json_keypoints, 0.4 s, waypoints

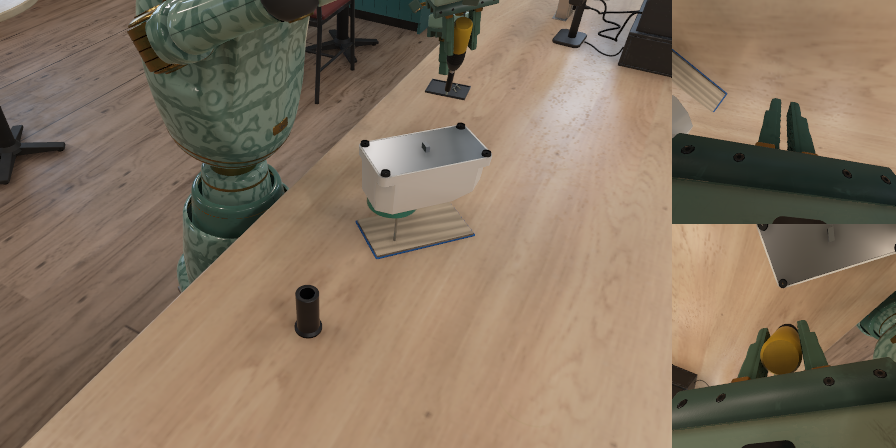R 550 12 359, 6 17 -98, -73 -67 -16, 32. L 454 250 188, 14 -24 -96, 21 96 -21, 9. Base. Camera 835 -935 786, -37 65 -66, 87 50 1
{"right": {"points": [542.5, -8.2, 477.4, 568.6, 29.2, 363.4, 530.9, -5.3, 355.2]}, "left": {"points": [437.0, 278.0, 303.1, 456.6, 263.5, 184.7, 450.5, 235.7, 190.7]}, "base": [0.0, 0.0, 0.000]}

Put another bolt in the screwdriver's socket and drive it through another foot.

{"right": {"points": [541.5, 9.3, 490.4, 577.7, 33.8, 376.6, 561.8, -4.6, 371.0]}, "left": {"points": [428.6, 361.1, 259.4, 436.2, 337.5, 141.0, 449.4, 312.9, 150.5]}, "base": [0.0, -0.2, 0.000]}
